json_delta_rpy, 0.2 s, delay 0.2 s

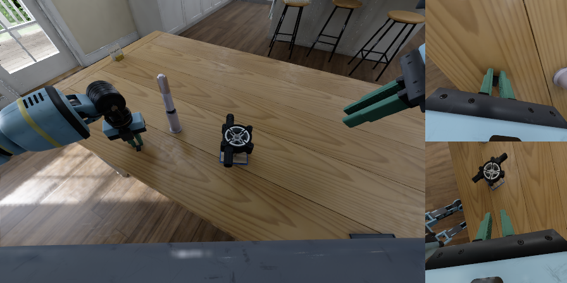R 403 -253 1048, 22 37 -90, 87 -50 1, 20. L 549 268 773, 5 2 -100, 34 -94 0, 14. Base. Head -1 54. Camera 204 -1 1248, 59 -1 -81, -2 -100 0

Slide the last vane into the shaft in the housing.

{"left": {"position": {"x": 0.0, "y": 0.9, "z": 5.0}, "grip": 0.08}}
